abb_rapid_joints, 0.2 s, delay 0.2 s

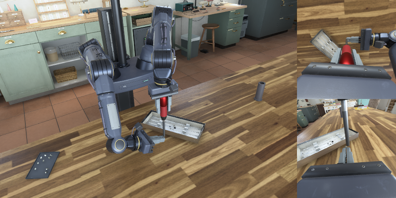R joints 6 84 -23 56 74 83 37, 584 -73 58, -1 95 -31, 100 1 0, 2. L joints -31 68 -9 47 -10 76 21, 589 -61 224, -1 0 -100, -16 -99 0, 35. Torso joints 563. Base. Camera 1233 -435 742, -76 37 -53, 46 89 -6
T_ROB_R: MoveAbsJ [5.7,84.0,-23.0,55.5,74.0,82.8,37.4], vmax, fine, tool0;
T_ROB_R: g_MoveTo 1.8;
T_ROB_L: MoveAbsJ [-31.4,67.9,-9.1,46.8,-9.6,75.6,21.3], vmax, fine, tool0;
T_ROB_L: g_MoveTo 35.0;
Set_torso [562.8];
Set_base [0.0,0.0,0.0];

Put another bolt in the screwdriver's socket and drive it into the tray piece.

T_ROB_R: g_MoveTo 0.0;
T_ROB_L: MoveAbsJ [-31.4,67.8,-9.1,47.8,-9.5,75.2,21.5], vmax, fine, tool0;
T_ROB_L: g_MoveTo 25.0;
Set_base [0.0,-0.2,0.0];
